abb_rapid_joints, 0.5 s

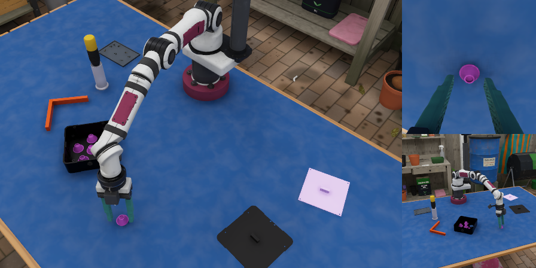R joints -18 72 42 -14 67 -42, 567 203 29, 14 11 -98, -64 77 0, 46. Camera 776 697 961, -47 -44 -77, -68 73 0
MoveAbsJ [-18.1,71.8,42.3,-13.7,66.5,-41.9], vmax, fine, tool0;
g_MoveTo 46.2;

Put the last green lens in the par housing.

MoveAbsJ [-18.2,73.1,42.1,-13.2,65.1,-41.5], vmax, fine, tool0;
